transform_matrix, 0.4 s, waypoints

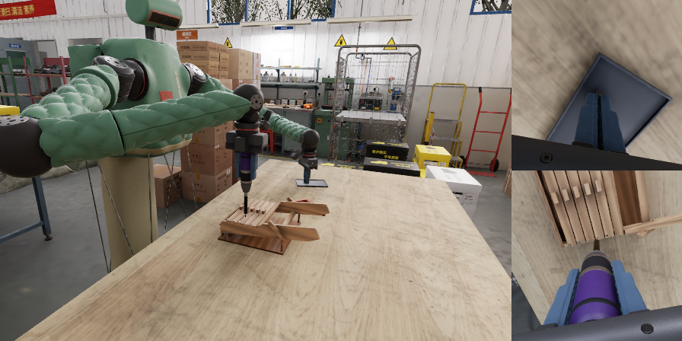R 627 -313 985, 0 1 -100, 100 -3 0, 34. L 687 296 782, 0 0 -100, -63 78 0, 2. Camera 947 -1071 1248, -34 89 -29, 93 37 3
right matrix: 0.028 1.000 -0.004 0.627 1.000 -0.028 0.007 -0.313 0.007 -0.004 -1.000 0.985; gripper: 0.034
left matrix: -0.779 -0.627 -0.002 0.687 -0.627 0.779 0.004 0.296 -0.001 0.004 -1.000 0.782; gripper: 0.002

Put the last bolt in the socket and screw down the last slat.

right matrix: 0.028 1.000 -0.003 0.627 1.000 -0.028 0.008 -0.313 0.008 -0.003 -1.000 0.986; gripper: 0.024
left matrix: -0.783 -0.622 -0.002 0.687 -0.622 0.783 0.003 0.296 0.000 0.004 -1.000 0.803; gripper: 0.000
